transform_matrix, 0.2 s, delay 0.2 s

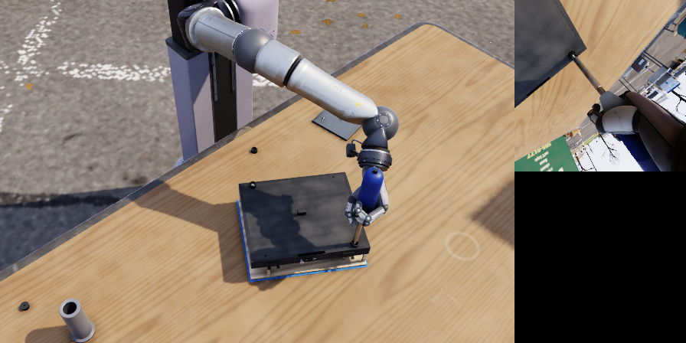R 683 -286 953, -4 -95 -31, 89 11 -43, 0, tips 31 51 88, 17 31 68, 5 30 67, -8 26 63. Base. Camera 995 -804 1788, -48 43 -77, 66 75 1
matrix: -0.445 0.895 -0.038 0.683 0.297 0.107 -0.949 -0.286 -0.845 -0.434 -0.314 0.953; gripper: 0.000; thumb: 0.031 0.051 0.088; index: 0.017 0.031 0.068; middle: 0.005 0.030 0.067; ring: -0.008 0.026 0.063
base: 0.000 0.000 0.000

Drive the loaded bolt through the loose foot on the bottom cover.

matrix: -0.444 0.895 -0.038 0.683 0.300 0.108 -0.948 -0.285 -0.844 -0.432 -0.317 0.956; thumb: 0.028 0.061 0.082; index: 0.016 0.037 0.043; middle: 0.005 0.036 0.041; ring: -0.007 0.034 0.038
